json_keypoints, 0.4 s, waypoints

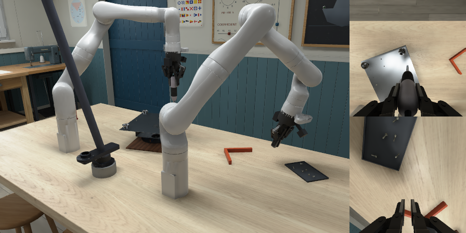R 481 -548 102, 2 31 -95, -95 30 8, 12. L 450 -30 313, 0 0 -100, 0 -100 0, 31. Camera -679 -907 599, 75 58 -31, 61 -79 -2
{"right": {"points": [479.4, -585.2, 216.5, 496.7, -553.2, 101.0, 466.2, -543.6, 103.6]}, "left": {"points": [450.0, -29.9, 432.6, 449.6, -55.5, 312.6, 449.6, -4.3, 312.6]}}

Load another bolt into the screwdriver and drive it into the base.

{"right": {"points": [486.4, -630.0, 208.8, 499.4, -623.4, 88.6, 476.7, -601.1, 91.6]}, "left": {"points": [449.9, -29.5, 433.9, 449.4, -50.6, 314.0, 449.6, -9.3, 313.8]}}
